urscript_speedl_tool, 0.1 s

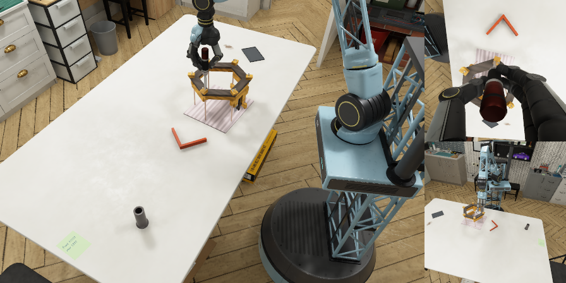R -26 809 1206, -1 100 -1, -91 0 41, 17, tips 0 -24 175, 30 10 176, 0 16 177, -30 95 176. Base. Camera 1154, 0 73 68, 100 0 0

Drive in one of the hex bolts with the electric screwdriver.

speedl(in_tool([0.000, 0.000, 0.000, 0.00, 0.00, 0.00]), a=5)
rq_move(252)
set_thumb([0.000, 0.000, 0.000])
set_index([0.000, 0.000, 0.000])
set_middle([0.000, 0.000, 0.000])
set_ring([0.000, 0.000, 0.000])
set_base([0.000, 0.000, 0.00])
